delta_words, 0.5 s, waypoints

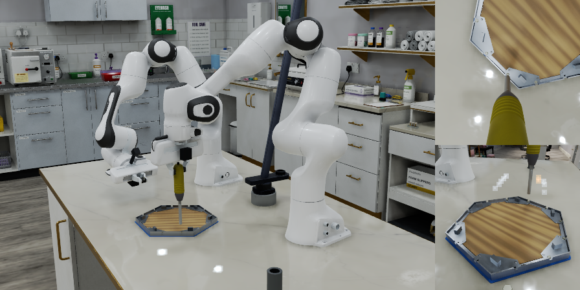R -307 601 1951, 62 25 -74, -77 0 -64, 2. L -139 474 1646, -2 100 2, 72 0 69, 34. Camera 707, 0 23 97, 100 2 0

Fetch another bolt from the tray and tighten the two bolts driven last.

R tipaway 0 close 2 L right 3 down 9 near 1 tipaway 0 close 7
